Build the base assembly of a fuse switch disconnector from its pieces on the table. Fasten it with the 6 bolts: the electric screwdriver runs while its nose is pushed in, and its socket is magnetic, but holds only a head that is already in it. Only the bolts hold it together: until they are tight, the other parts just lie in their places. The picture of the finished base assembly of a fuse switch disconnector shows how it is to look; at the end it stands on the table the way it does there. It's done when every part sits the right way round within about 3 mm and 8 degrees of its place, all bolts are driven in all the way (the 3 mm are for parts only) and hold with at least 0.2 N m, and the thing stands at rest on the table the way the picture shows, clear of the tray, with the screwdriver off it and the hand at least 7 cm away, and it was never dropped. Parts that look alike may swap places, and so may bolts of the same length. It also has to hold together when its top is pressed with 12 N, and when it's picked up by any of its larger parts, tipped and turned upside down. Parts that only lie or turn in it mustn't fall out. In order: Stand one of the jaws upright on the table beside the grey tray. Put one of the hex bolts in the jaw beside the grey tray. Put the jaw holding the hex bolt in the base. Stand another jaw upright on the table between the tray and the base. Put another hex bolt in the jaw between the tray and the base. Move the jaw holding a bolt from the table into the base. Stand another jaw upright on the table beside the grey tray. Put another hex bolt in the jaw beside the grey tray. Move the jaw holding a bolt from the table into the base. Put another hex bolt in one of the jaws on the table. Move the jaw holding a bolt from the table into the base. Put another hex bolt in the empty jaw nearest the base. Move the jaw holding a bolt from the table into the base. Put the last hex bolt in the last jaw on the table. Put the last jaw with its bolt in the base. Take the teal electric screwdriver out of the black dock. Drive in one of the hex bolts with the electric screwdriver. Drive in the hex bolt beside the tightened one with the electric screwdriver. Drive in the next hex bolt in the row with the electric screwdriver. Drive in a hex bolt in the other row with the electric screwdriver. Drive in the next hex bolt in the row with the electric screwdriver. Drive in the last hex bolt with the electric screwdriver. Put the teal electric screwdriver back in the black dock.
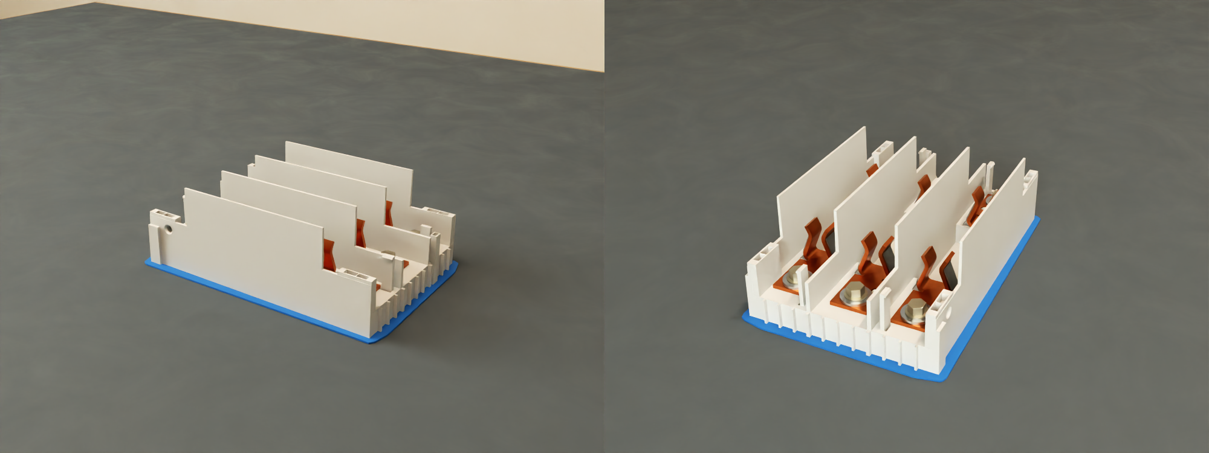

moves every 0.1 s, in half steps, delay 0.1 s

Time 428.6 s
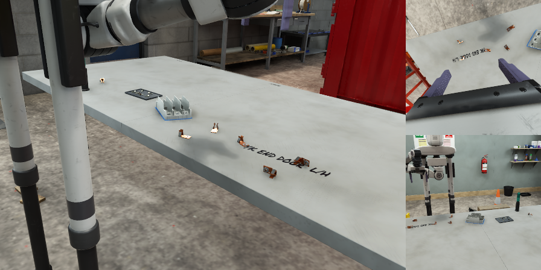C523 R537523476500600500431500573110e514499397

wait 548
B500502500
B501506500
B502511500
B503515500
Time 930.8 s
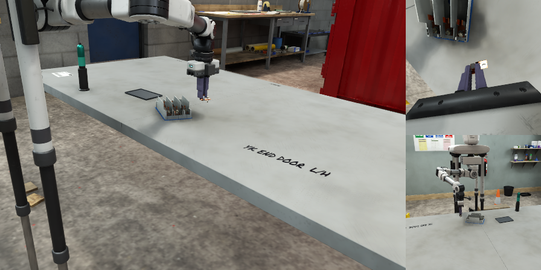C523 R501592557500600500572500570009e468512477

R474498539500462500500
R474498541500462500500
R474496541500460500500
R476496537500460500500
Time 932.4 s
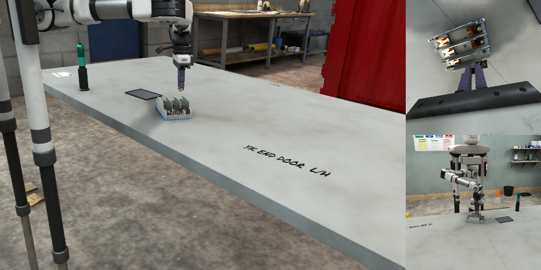C523 R481593586501600500472500596009e477515499

R492544506
R496540504
R500528502
R502514500
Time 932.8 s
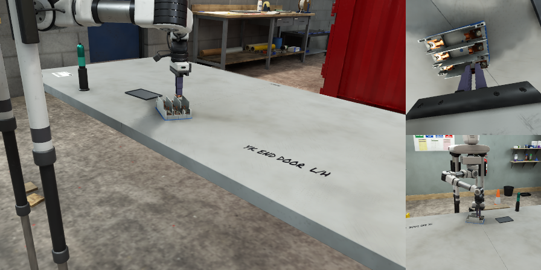C523 R480601588501600500468500595009e477519501

hold
hold
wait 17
R500504500502500502500
R498508500504500504500
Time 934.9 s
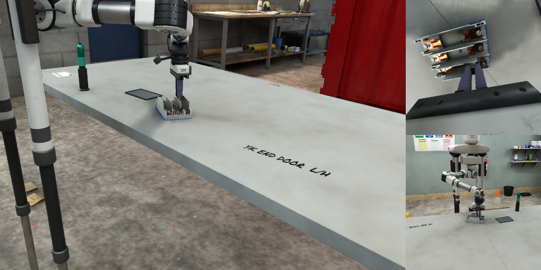C523 R480602588501600500468500595009e477520501

R500510498
R502512498
R500514500
R498514502
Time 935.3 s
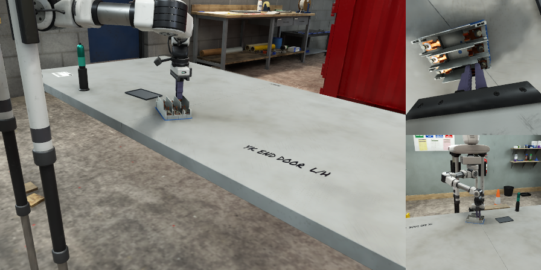C523 R480605588499600502468498595009e477522500

R498512502
R500510500
R500510500
R500510500
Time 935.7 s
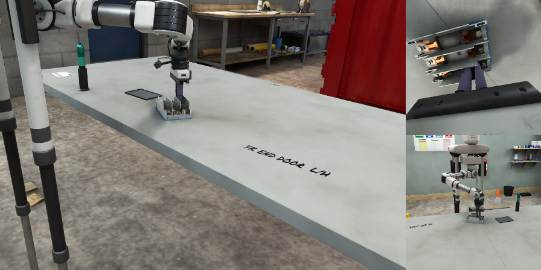C523 R480607588499600502468498595009e477523501

R500510500
R500508500
R500508498
R500506498
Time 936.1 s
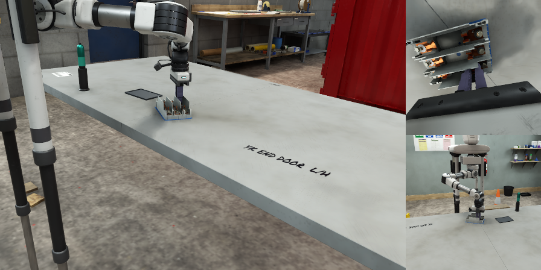C523 R480609588499600502468498595009e477524501

R502504498
R502504498
R502504500
R502506502
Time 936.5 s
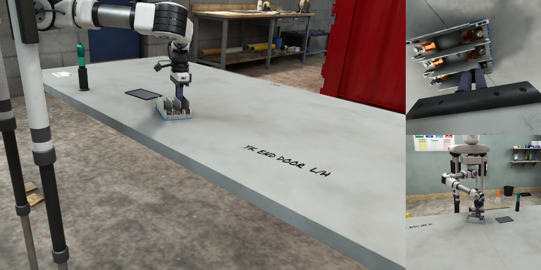C523 R480609588499600502468498595009e477524501

hold
R500506502
R498506502
R498506500
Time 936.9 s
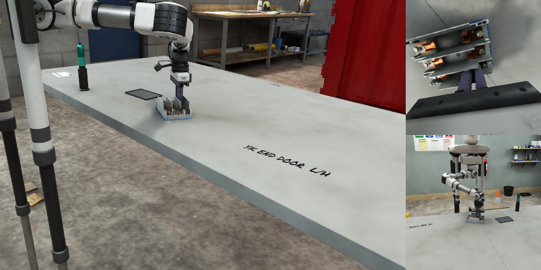C523 R480609588499600502468498595009e477524501

hold
hold
R500506500
R500504500
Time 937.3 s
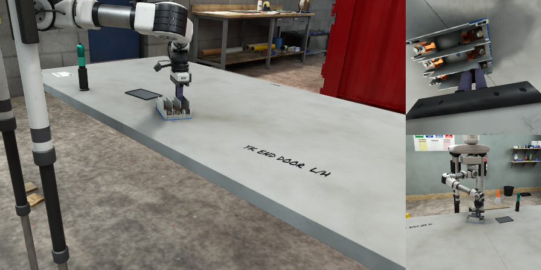C523 R480609588500600502468498595009e477524501

hold
hold
hold
hold
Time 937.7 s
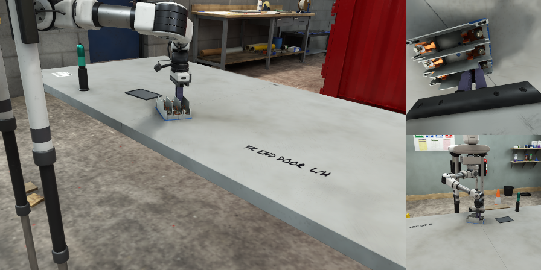C523 R480609588499600502468498595009e477524501

hold
hold
hold
hold
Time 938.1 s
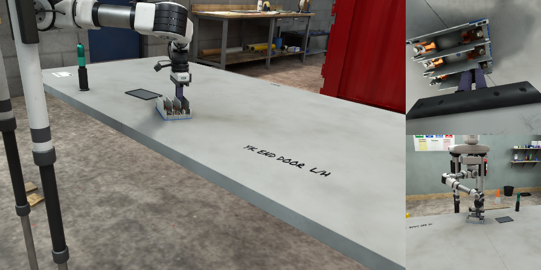C523 R480609588499600502468498595009e477524501

hold
hold
hold
hold
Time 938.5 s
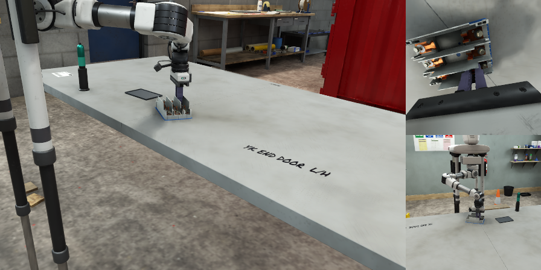C523 R480609588499600502468498595009e477524501

hold
hold
hold
hold
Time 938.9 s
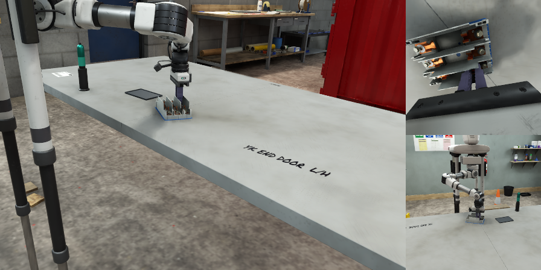C523 R480609588499600502468498595009e477524501

hold
hold
hold
hold
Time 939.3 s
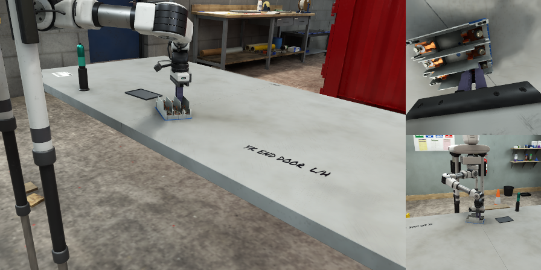C523 R480609588499600502468498595009e477524501

hold
hold
hold
hold
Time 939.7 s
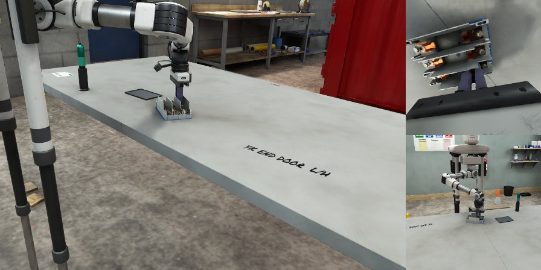C523 R480609588499600502468498595009e477524501

hold
hold
hold
hold
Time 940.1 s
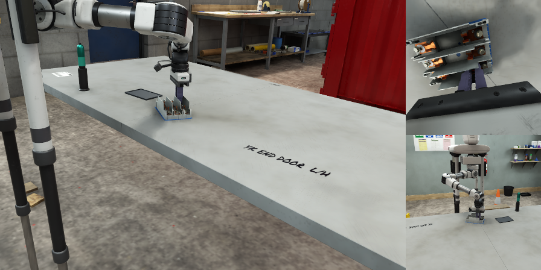C523 R480609588499600502468498595009e477524501

hold
hold
hold
hold
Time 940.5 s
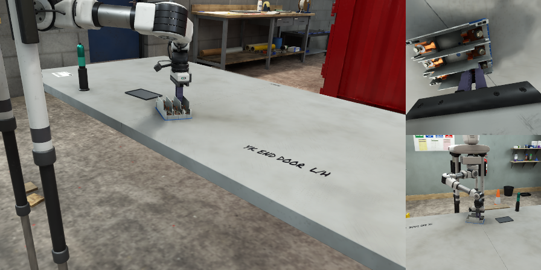C523 R480609588499600502468498595009e477524501

hold
hold
hold
hold
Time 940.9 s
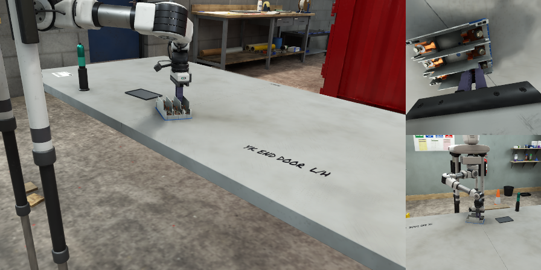C523 R480609588499600502468498595009e477524501

hold
hold
hold
hold
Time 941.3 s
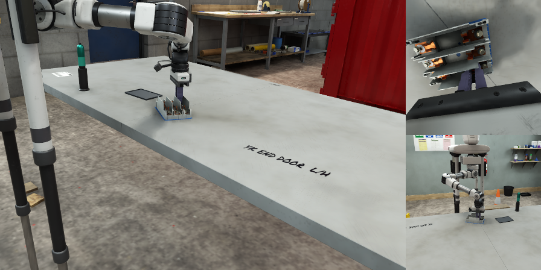C523 R480609588499600502468498595009e477524501

hold
hold
R500504500500500500515
R500504500500500500505
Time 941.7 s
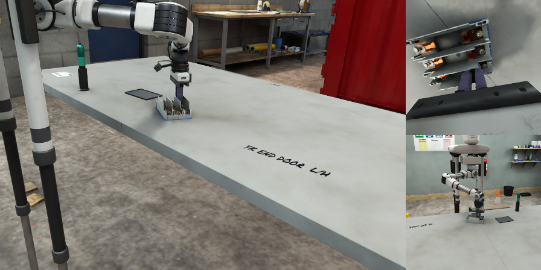C523 R480609588499600502468498595009e477524501

hold
hold
R500500502
R498494504
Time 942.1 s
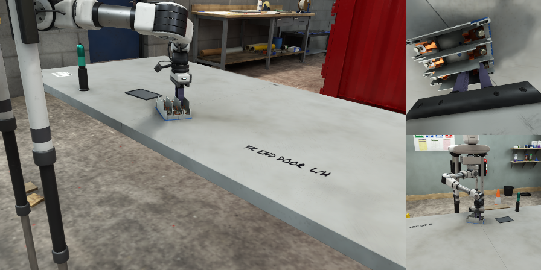C523 R480610588499600502468498595014e477524501

R498486502
R498474500
R498458502
R494438502
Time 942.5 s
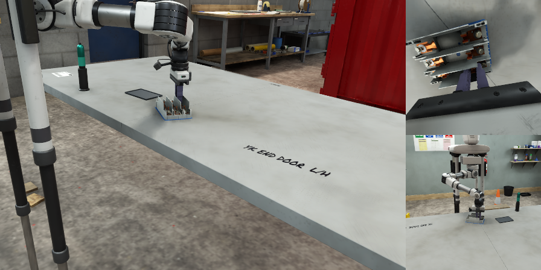C523 R480606588499600502468498595014e477521501

R486420505500504500530
R477406513500508500500
R467400522498512500500
R461398522498514500500
